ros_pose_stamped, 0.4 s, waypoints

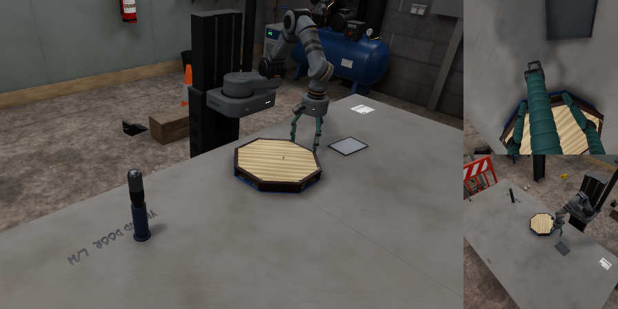R 477 9 35, -1 0 -100, 84 54 -1, 104. Base. Camera 1183 -1043 715, -63 58 -52, 66 75 4
pose: {position: {x: 0.4768, y: 0.0090, z: 0.0351}, orientation: {x: -0.480, y: -0.877, z: 0.003, w: 0.002}}
gripper: {position: 0.1039}
base: {forward: 0.0000, left: 0.0000, turn_left: 0.000}

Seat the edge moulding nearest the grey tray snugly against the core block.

pose: {position: {x: 0.4765, y: 0.0076, z: 0.0349}, orientation: {x: -0.484, y: -0.875, z: 0.001, w: 0.003}}
gripper: {position: 0.1041}
base: {forward: 0.0000, left: -0.0004, turn_left: 0.000}
